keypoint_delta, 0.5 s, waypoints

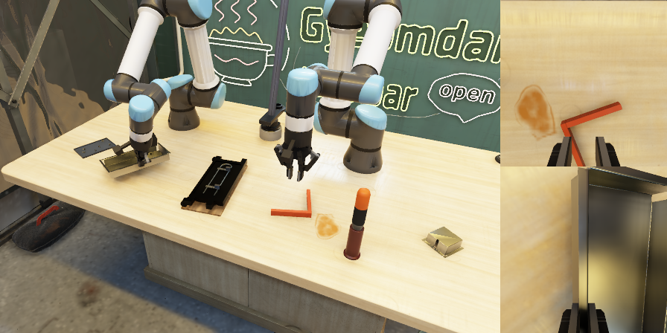R -403 737 1188, -23 91 33, -52 -40 75, 6. L 130 610 919, 0 100 0, -90 0 43, 21. Camera 811, 0 54 84, 100 0 0

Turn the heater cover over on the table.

R493524470507497512518502506 L500500500
